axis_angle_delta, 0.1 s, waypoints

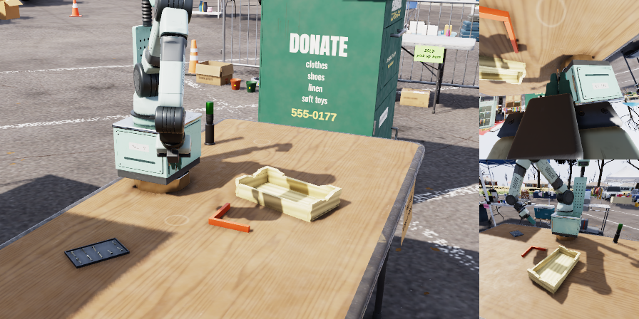R 200 -244 185, -25 57 -78, -92 -40 0, 6. Camera 987 -1631 770, -37 87 -34, 92 39 2

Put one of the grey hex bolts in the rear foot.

position: 2.0 7.5 0.4; rotation: 0.70 0.21 -0.68 16.5; gripper: 0.0
